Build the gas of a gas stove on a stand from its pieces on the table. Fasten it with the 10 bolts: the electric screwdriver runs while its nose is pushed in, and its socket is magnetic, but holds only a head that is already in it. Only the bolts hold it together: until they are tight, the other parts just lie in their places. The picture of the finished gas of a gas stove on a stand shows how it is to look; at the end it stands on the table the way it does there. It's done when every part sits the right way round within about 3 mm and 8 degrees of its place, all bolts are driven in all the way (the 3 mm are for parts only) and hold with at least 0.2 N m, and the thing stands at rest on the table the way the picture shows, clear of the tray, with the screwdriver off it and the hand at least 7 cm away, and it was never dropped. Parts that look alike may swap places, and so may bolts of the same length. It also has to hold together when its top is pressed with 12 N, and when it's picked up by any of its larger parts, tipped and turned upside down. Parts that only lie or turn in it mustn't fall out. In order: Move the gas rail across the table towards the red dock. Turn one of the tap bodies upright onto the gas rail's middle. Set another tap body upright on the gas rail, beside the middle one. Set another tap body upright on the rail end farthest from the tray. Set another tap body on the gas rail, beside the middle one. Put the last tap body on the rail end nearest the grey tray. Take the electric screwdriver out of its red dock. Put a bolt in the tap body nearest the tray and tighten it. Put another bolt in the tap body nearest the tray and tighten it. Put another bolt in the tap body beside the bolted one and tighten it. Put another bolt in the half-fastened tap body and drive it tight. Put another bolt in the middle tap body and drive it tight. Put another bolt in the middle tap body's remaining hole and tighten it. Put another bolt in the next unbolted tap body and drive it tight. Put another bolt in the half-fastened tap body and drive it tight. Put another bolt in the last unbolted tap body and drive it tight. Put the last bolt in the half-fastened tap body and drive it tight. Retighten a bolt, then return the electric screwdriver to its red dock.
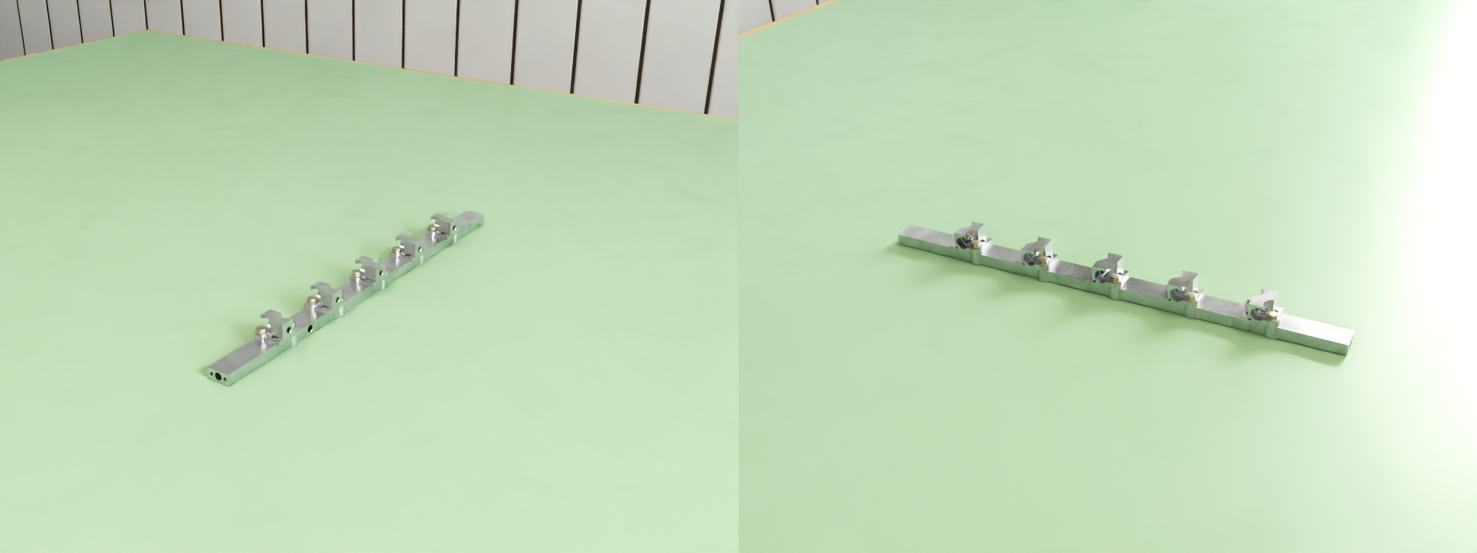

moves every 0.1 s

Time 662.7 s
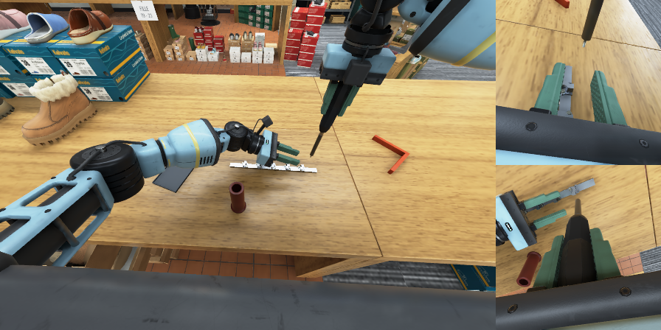C553 R551561336499600498598501478028e605522283 L541607337593534486486499401030e432566299

R500508500 L490523502504496526500
R501516500 L494523502504496523500
R501524501 L497519502503497517500
R501527501 L499515501502498511505
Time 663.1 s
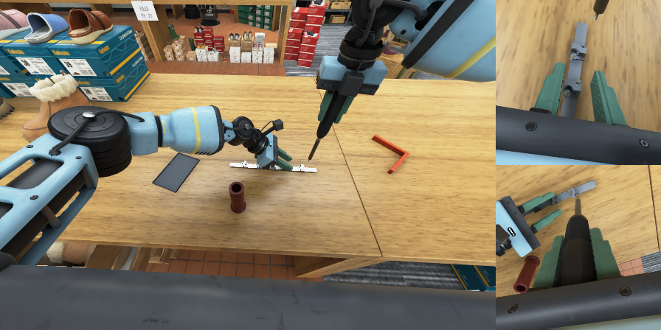C553 R551568336499600498598501478028e606525283 L538616338577563494492500400030e436551302

R501524500 L500513501501499506500
R500518500 L500510500
R499514500 L500505499500500500497
R499509500 L500501499500500500465
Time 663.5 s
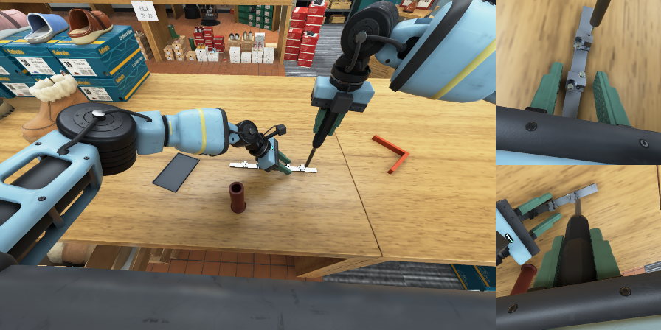C553 R551577336499600498598501478028e607529283 L538620338574567495493501400033e438551302

hold
hold
R500499500
hold
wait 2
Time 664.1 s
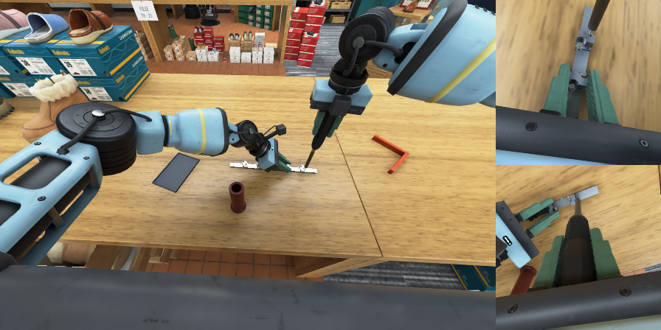C553 R551578336499600498598501478028e607530283 L538620338574567495493501400019e438551302

hold
hold
hold
hold
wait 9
